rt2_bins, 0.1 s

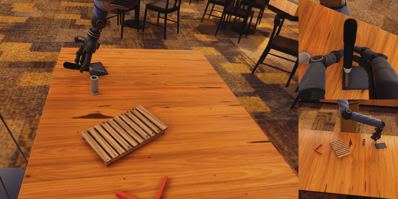R 586 174 66, -37 8 -92, 8 100 5, 23, tips 0 -22 177, 15 23 178, -15 23 177. Base. Camera 274 -962 708, 46 67 -58, 86 -50 10

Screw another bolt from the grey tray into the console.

0 127 128 128 128 128 128 242 128 128 128 128 128 128 128 128 128 128 128 128
